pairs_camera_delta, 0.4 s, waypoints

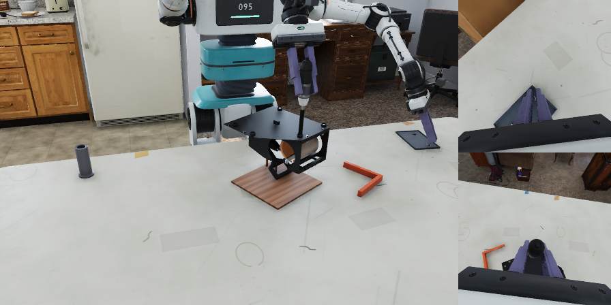R 196 -160 1007, 13 99 -7, -97 12 -21, 30. L 731 -51 1428, 40 90 19, -52 40 -75, 11. Base. Camera 659, 0 -88 -47

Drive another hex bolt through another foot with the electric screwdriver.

R: position x=+0 y=+0 z=+2 grip=-29 | L: position x=+0 y=+0 z=+0
